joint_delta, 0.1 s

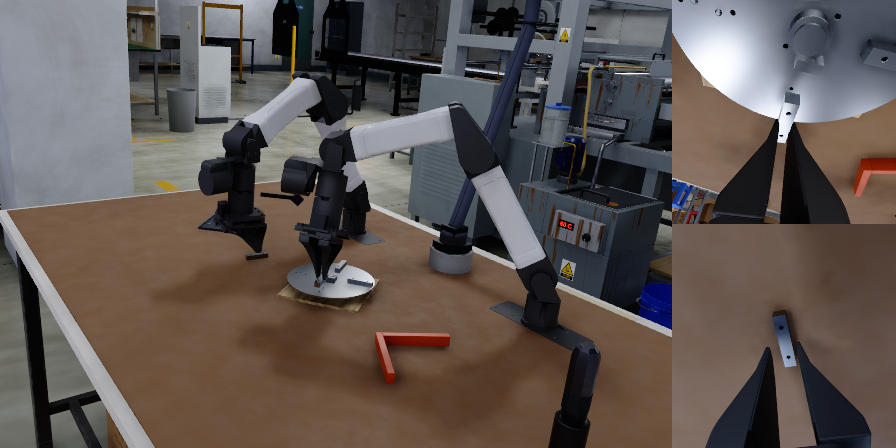R joints 9 25 95 61 93 16, 383 -245 31, 0 -6 -100, 11 99 -6, 22. L joints 44 34 74 68 110 80, 380 14 60, 29 19 -94, -60 80 -2, 10. Camera 1032 922 531, -57 -76 -31, -81 58 6

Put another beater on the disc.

L500504504494499492490
